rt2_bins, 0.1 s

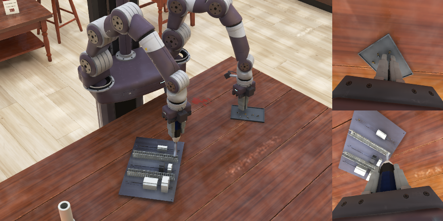R 449 -61 170, 0 0 -100, 0 100 0, 33. L 342 368 30, 9 1 -100, -8 100 0, 8. Base. Camera 1397 -709 1218, -65 41 -64, 53 85 1

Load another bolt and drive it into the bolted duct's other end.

0 128 128 127 128 128 128 254 128 128 128 128 128 128 230 128 128 128
